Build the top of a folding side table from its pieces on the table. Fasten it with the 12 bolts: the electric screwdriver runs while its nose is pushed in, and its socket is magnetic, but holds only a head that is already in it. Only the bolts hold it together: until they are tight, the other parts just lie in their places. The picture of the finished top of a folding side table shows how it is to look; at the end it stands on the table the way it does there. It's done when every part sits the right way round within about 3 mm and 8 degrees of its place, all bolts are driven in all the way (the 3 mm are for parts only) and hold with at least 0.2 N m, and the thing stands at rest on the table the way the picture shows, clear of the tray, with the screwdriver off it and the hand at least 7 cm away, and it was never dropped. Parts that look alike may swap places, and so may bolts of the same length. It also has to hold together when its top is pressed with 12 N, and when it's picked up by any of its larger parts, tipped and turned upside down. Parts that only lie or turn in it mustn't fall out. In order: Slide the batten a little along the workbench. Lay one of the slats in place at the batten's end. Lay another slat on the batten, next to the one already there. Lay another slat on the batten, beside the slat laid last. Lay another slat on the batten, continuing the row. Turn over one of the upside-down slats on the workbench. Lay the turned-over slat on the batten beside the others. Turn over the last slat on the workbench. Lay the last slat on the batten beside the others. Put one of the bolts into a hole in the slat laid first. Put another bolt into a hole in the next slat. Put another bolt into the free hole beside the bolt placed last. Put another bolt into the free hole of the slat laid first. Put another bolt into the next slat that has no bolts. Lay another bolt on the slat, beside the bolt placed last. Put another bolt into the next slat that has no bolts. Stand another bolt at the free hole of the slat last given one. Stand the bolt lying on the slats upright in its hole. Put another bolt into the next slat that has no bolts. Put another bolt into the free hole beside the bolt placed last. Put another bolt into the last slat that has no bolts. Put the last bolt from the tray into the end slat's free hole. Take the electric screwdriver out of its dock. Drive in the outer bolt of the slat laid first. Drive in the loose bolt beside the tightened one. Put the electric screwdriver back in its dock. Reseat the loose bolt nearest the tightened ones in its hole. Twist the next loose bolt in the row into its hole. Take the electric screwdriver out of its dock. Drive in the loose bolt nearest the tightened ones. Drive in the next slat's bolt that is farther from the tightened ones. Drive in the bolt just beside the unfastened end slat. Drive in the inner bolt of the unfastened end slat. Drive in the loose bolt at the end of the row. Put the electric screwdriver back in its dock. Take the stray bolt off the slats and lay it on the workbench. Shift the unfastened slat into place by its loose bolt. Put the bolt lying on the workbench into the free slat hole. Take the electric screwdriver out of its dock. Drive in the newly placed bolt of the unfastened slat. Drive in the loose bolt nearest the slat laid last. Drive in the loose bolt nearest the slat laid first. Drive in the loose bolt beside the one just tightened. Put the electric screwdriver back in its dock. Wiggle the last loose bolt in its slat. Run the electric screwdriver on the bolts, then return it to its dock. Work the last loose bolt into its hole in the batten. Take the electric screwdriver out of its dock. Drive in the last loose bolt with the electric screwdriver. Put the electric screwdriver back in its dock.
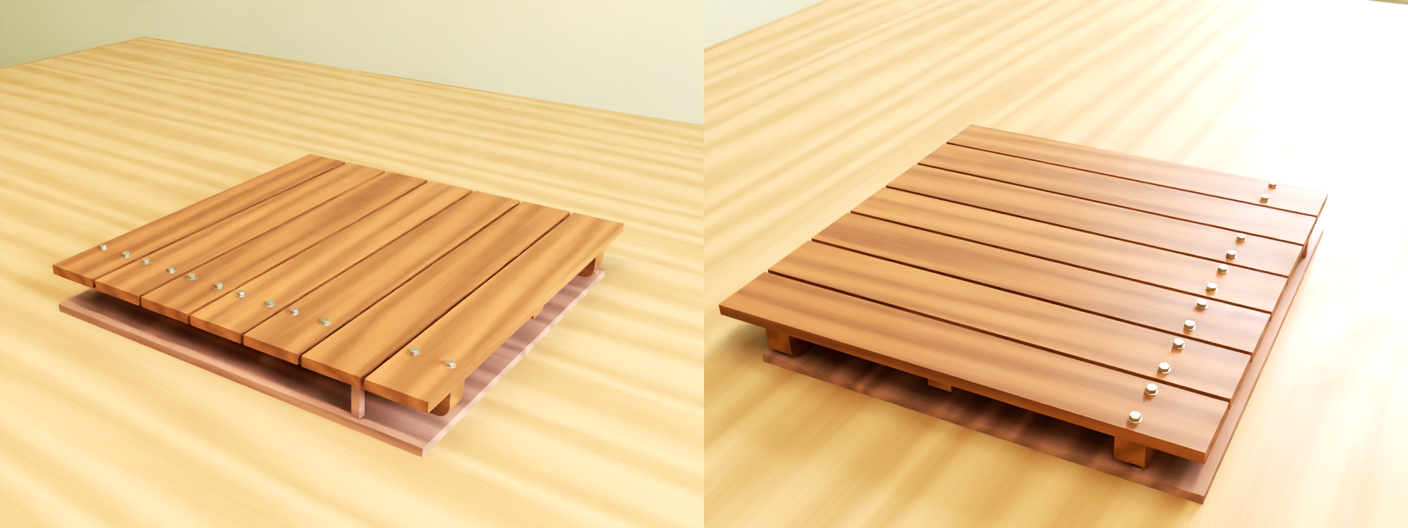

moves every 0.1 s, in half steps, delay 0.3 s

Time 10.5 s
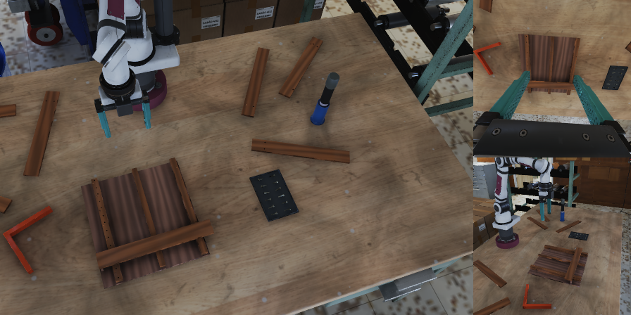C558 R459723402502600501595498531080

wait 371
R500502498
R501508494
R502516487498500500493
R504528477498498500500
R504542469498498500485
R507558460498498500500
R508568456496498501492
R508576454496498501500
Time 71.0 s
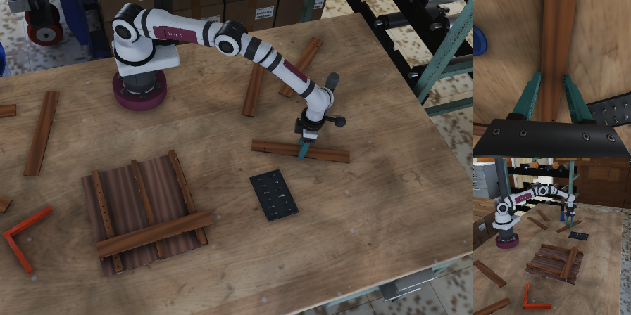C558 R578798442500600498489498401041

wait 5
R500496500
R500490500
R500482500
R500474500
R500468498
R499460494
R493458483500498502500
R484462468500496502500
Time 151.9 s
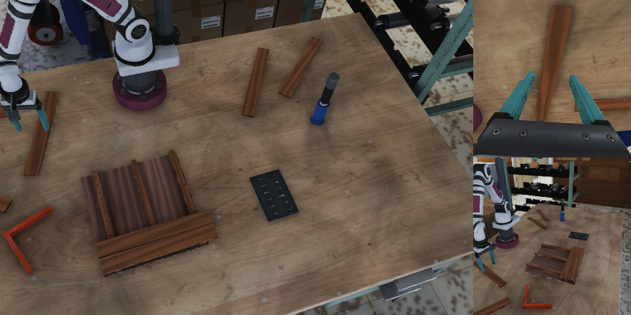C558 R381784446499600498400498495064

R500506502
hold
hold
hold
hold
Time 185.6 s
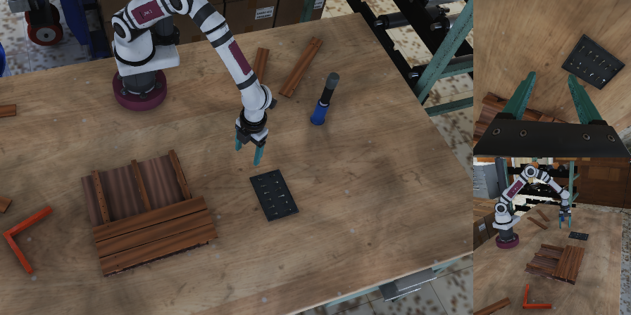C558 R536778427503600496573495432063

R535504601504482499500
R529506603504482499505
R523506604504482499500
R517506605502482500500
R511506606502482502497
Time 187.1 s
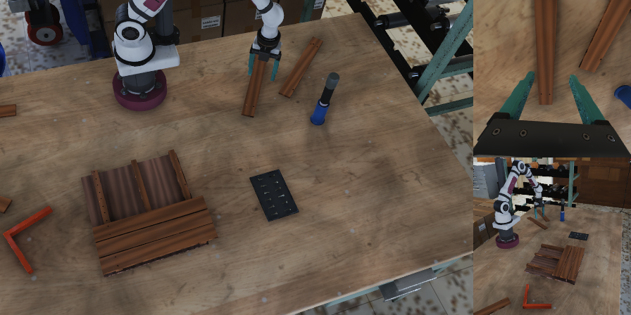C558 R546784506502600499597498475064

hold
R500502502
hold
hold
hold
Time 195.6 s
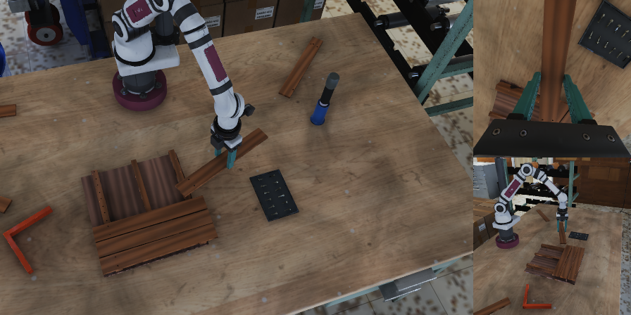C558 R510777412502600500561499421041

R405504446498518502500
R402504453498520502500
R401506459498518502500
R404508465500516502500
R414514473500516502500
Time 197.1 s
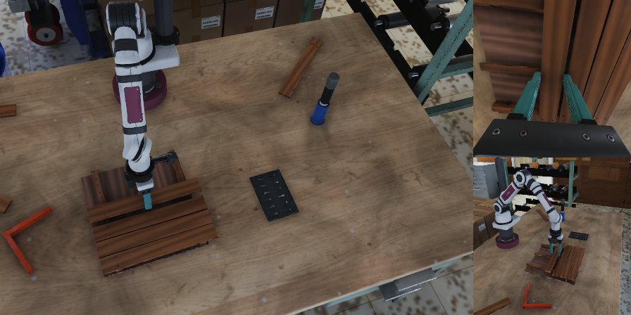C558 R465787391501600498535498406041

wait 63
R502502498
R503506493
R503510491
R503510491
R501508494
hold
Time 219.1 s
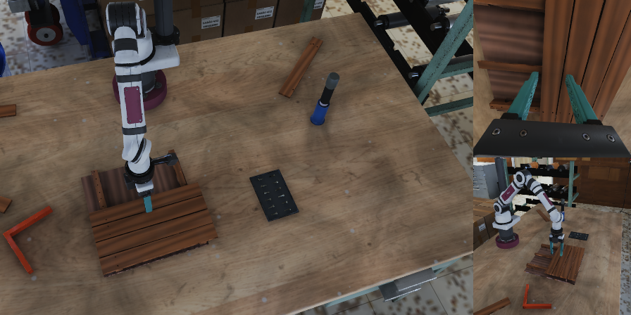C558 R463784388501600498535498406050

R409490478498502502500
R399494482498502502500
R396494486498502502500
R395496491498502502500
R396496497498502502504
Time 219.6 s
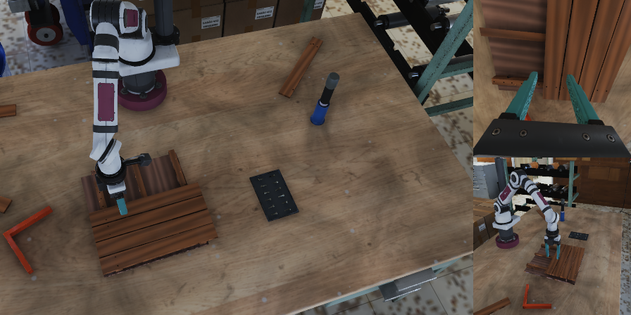C558 R444779383501600497533497406053

R395496505498502502500
R394496511499504504505
R395498515
R398500519
R399502526500502502500
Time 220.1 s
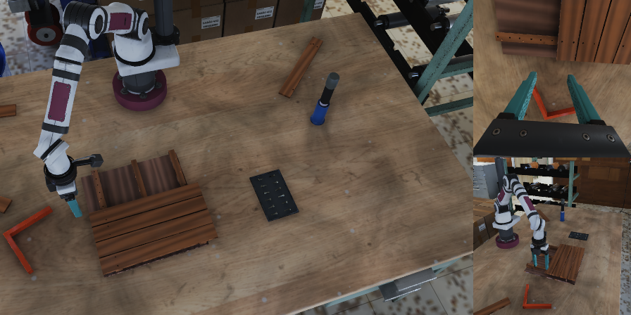C558 R416777382501600496531496405058

R398502533500504502503
R401500536501504504500
R404500540
R405502546500502502500
R408502551500502502500
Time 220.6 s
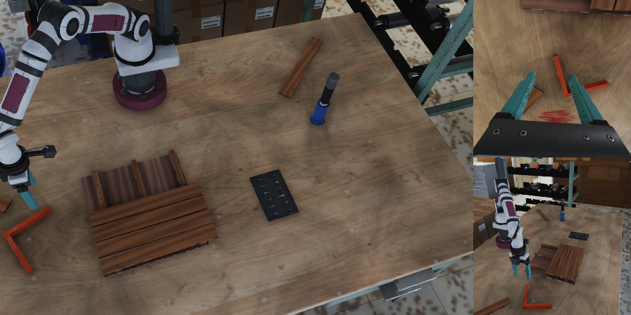C558 R388777388500600496529496404061

R413504556503502504500
R415504560502504502503
R416504564
R419506568
R423506571502502502500
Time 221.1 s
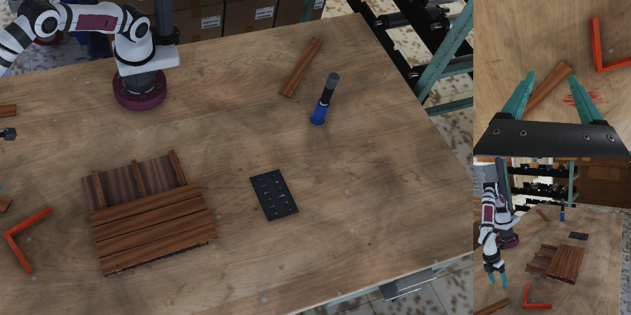C558 R364777401500600496527497404061

R426508574502504502500
R429510580
R434510583502502502500
R440508586
R445510589502502500500
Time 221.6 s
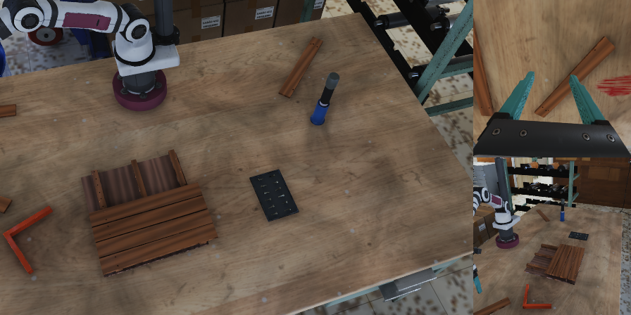C558 R342779420500600496525497403064

R447510591502504500500
R451510590
R460514584502502500500
R467516575502502500500
R476518559
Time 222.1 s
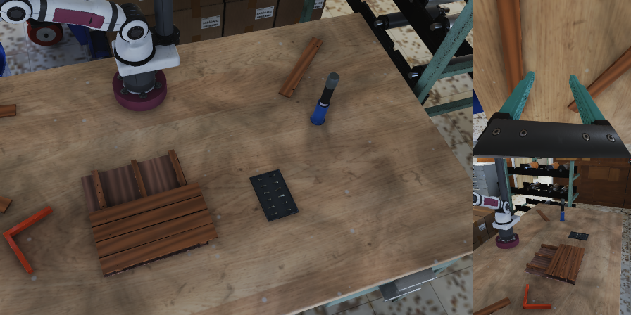C558 R326781443501600497522497403064

R484516544
R490516526
R496512513
R498506502
hold
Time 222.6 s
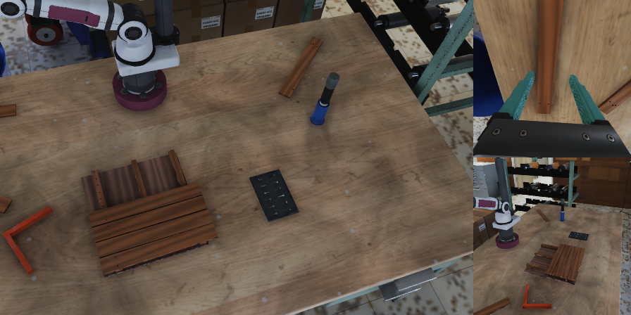C558 R319786460501600498521497402064

hold
R500500500
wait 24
R500500500500502500495
R500508500
R502518502500500500489
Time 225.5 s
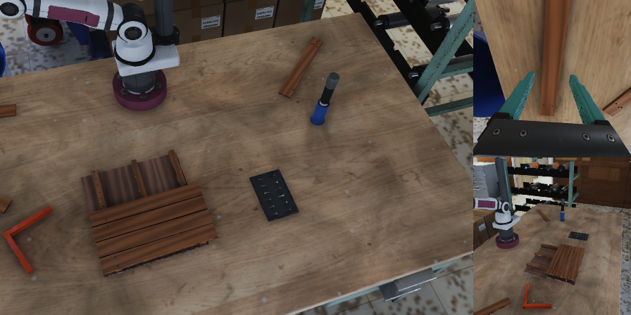C558 R319787461501600498521498402064

R504528501
R505538503
R502538502
R500530502
R500520500
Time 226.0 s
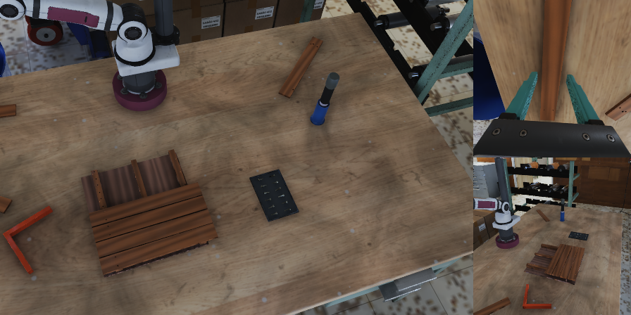C558 R319793461501600498521498402053

R500512500
R500506500
hold
hold
hold
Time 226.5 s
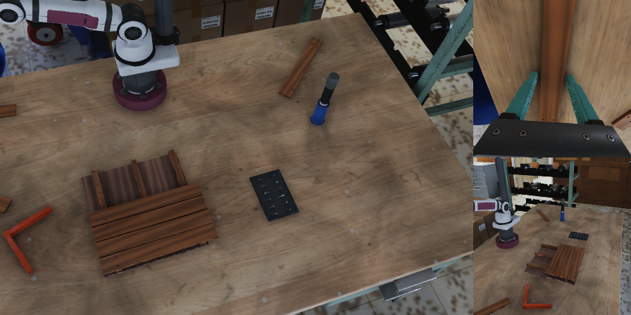C558 R320798461501600498521498402053

hold
hold
R500500500500498500493
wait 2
R500500500500500500493
hold
R500500500500500500493
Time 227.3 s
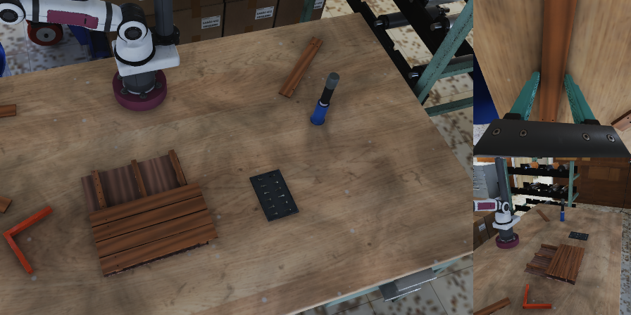C558 R320798461501600498522498402046

hold
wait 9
R500496500
R500490500
R500480500
R500470500
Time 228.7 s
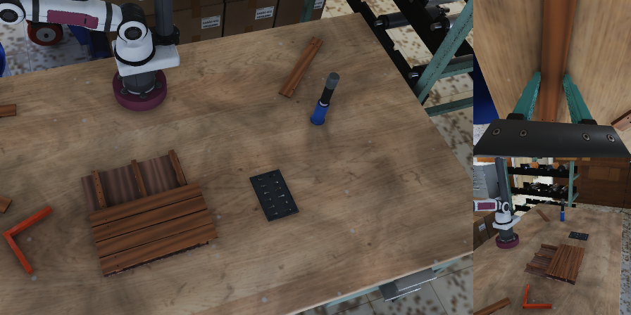C558 R320798461501600498522498402041

R502462498
R505460493
R509462480
R518466464
R529474446
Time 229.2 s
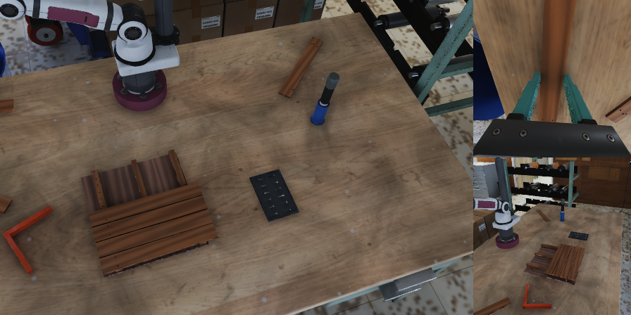C558 R320790461501600498522498402041

R539480432500498500500
R547486422
R556490417500498498500
R564490415500498498500
R568492417498498498500
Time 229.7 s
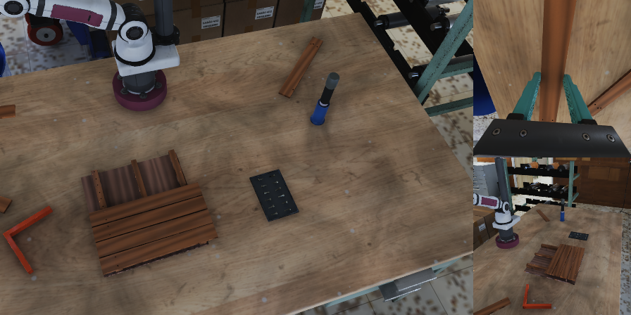C558 R329783445500600499523499403041

R571492420498496498500
R574490424
R578492427500498498500
R581492430500498498500
R584492436
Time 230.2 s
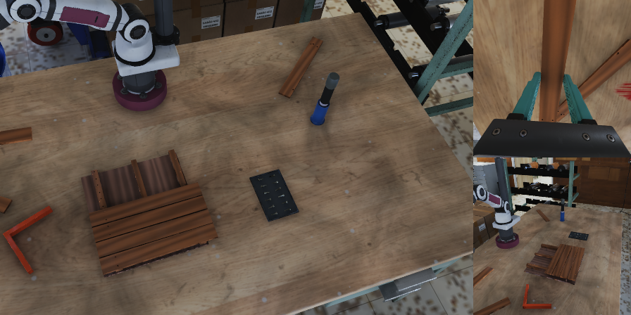C558 R347780424500600499525499403041

R588494437498498498500
R591494443498496498500
R594494448
R595494454500498498500
R598494458500496498500
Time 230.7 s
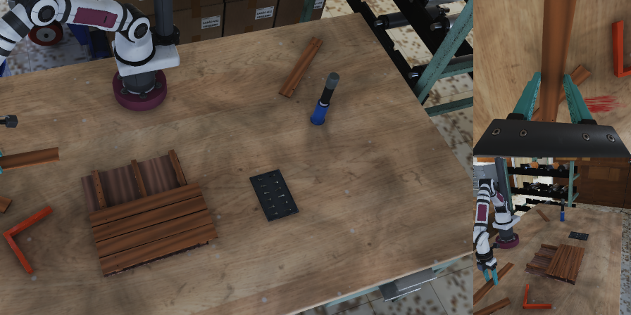C558 R371779407500600498527499404041

R601496465
R602498469
R603500473499498496500
R604500479499496496500
R607500485500496498500
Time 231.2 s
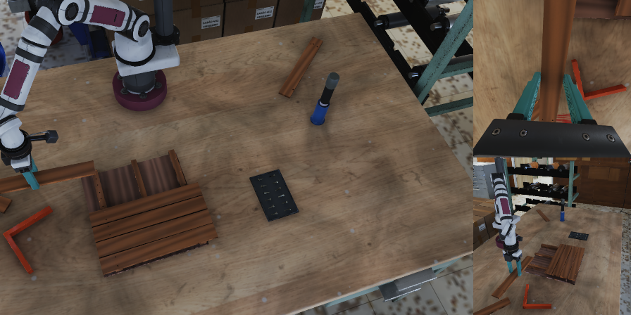C558 R398777397500600499529499404041

R608500491
R608500499500498498500
R606500503500496498500
R607502509
R604504514499498496500
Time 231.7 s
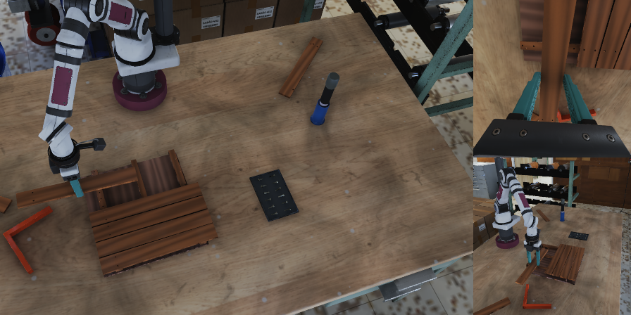C558 R427777394499600498531498405041

R597508519501496496500
R585512523
R567520520500498498500
R550526515
R530530511
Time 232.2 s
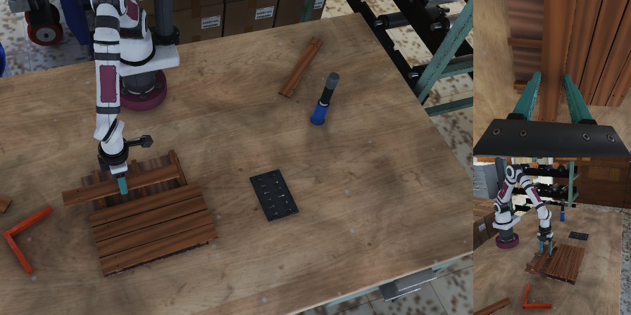C558 R453779398500600498534499406041

R515528505
R504522501
R500514500
R500506500
hold
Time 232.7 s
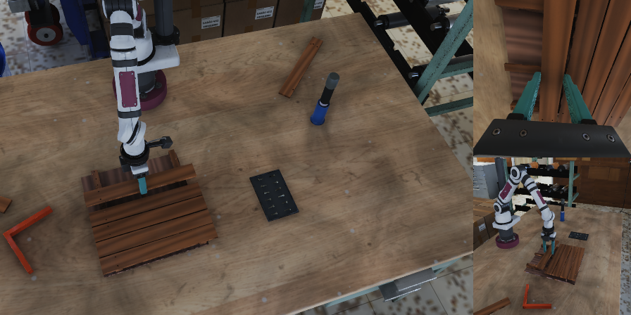C558 R461786401501600498535498406041

hold
R500500500
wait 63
R499504496
R501508494
R503510491
R503510491
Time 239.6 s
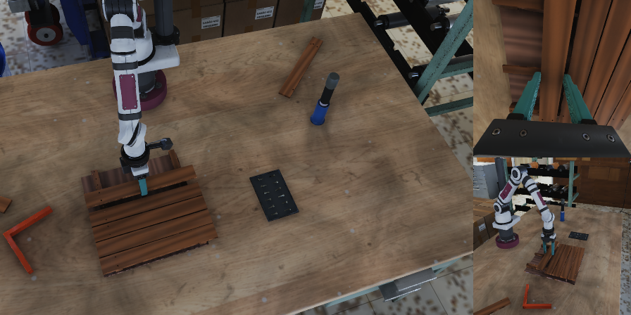C558 R461788401501600498535498406041

R501508496
R502504498
hold
R500500500
hold
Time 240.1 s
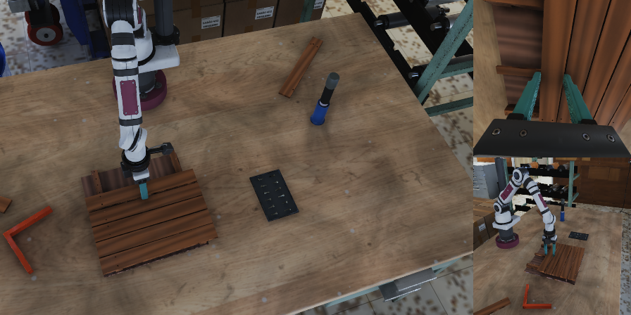C558 R461790399501600498534498406041

R500500500
hold
hold
R500500500500500500514
R500500500500500500509
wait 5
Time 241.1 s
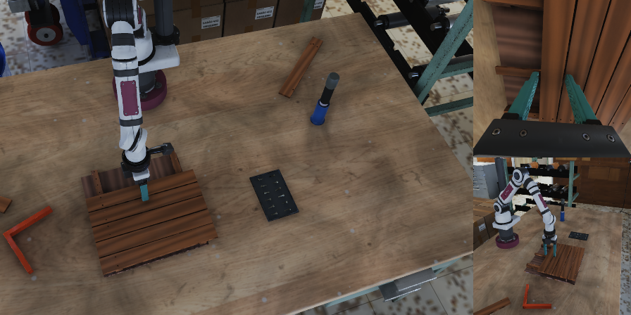C558 R461790399501600498535498406050

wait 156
R500496500
R500490500
R500482500
R498476500
R493472493500502500500
R483468485500504500505
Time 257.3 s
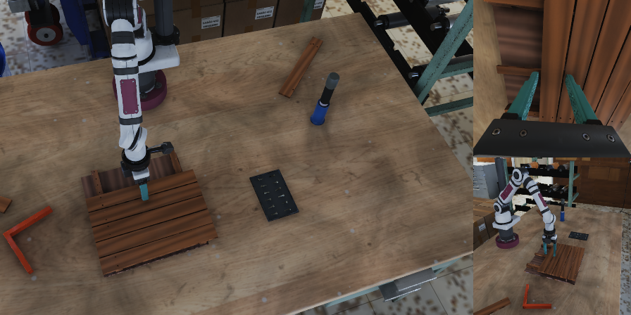C558 R461788399501600498535498406050

R469470473500508500500
R453474466498512500500
R436482459498514500500
R422488451498518500500
R412494453496520501500
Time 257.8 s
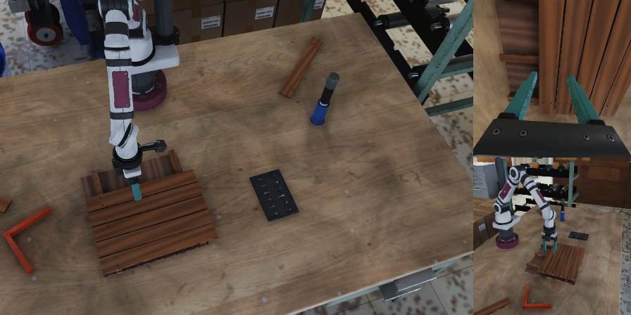C558 R454780394501600497529497404055

R407496458496520503504
R402498463498518502500
R399500471498518502503
R399502480498520502500
R396504486498520502500
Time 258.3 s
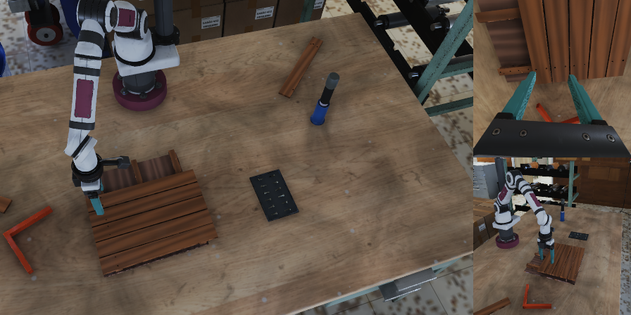C558 R431778382501600496512496401059

R395506495498520502500
R397510502500520502500
R398512508500518502500
R399514512500518502505
R400518520502520502500
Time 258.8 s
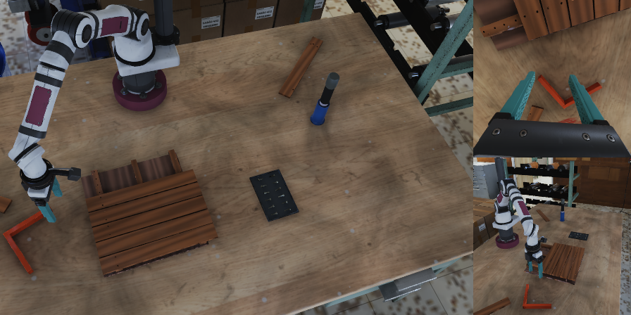C558 R403779379500600496494496400062

R403520526502520502500
R412522528502516502497
R424524528500514500500
R443524524500512500500
R461522519500508502500
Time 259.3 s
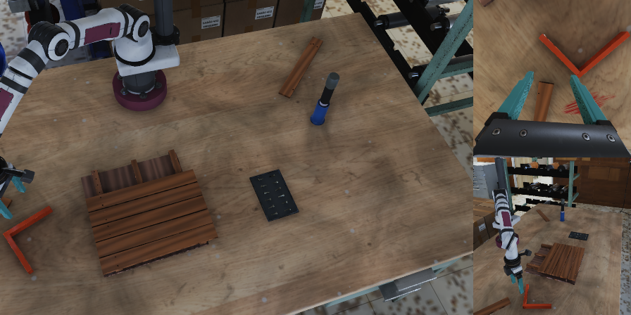C558 R377783384500600498477498403067

R475518511500504502500
R487514504500502502500
R496508501
hold
hold
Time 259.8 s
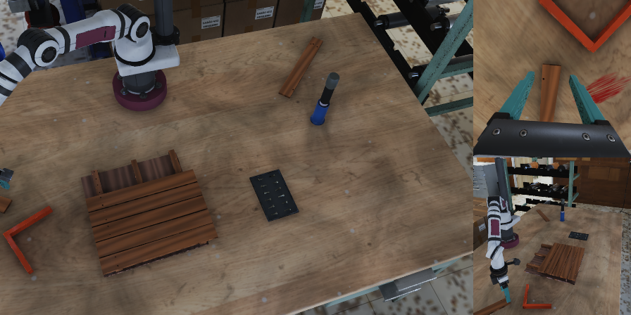C558 R368789388500600498470498404064

hold
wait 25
R500502500500500500494
R500510500
R500518500500500500490
R500528502
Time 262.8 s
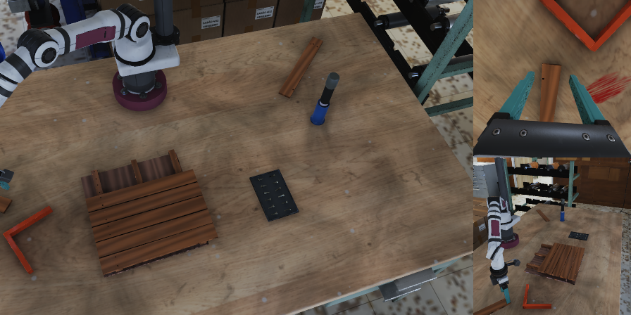C558 R368789388500600498470498404062

R500532502
R500530502
R500524502
R500516500
R498510500500500500503
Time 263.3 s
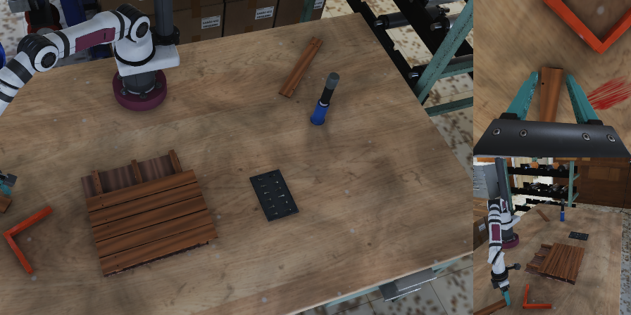C558 R368796389500600498470498405052

hold
hold
hold
R500500500500500500496
hold
